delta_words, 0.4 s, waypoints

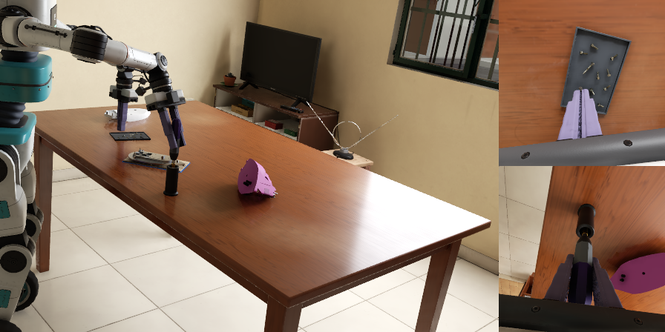R -161 554 1770, 37 89 -27, 59 0 81, 29. L -447 690 2337, -1 100 -7, 75 -4 -66, 2. Base. Camera 726, 4 32 95, 99 -12 0

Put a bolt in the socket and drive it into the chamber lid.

R left 6 up 73 away 14 tipaway 1 ccw 5 tipleft 1 close 10 L right 25 up 26 near 44 tipaway 4 cw 4 tipright 21 close 1 B500500500
